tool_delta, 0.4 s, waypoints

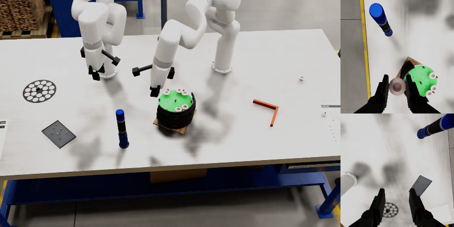R -294 1027 1129, 1 100 -1, -27 -1 -96, 44. L -47 1027 1028, -22 98 -1, -7 -1 100, 31. Camera 1337, 1 75 66, 100 -2 0

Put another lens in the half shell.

R500500500500500500500 L480515516487471558485
